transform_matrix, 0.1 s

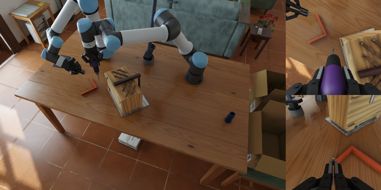R 394 -415 102, -19 81 -56, 98 21 -4, 2. L 468 -215 322, 0 0 -100, -50 87 0, 35. Camera 1204 375 1169, -57 -20 -80, -34 94 0
right matrix: -0.087 0.977 -0.193 0.394 0.554 0.208 0.806 -0.415 0.828 -0.037 -0.560 0.102; gripper: 0.002
left matrix: -0.865 -0.501 -0.001 0.468 -0.501 0.865 0.000 -0.215 0.001 0.000 -1.000 0.322; gripper: 0.035

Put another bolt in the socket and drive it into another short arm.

right matrix: -0.067 0.977 -0.204 0.415 0.433 0.213 0.876 -0.370 0.899 -0.029 -0.437 0.105; gripper: 0.000
left matrix: -0.865 -0.502 -0.001 0.467 -0.502 0.865 -0.001 -0.215 0.002 0.000 -1.000 0.323; gripper: 0.026
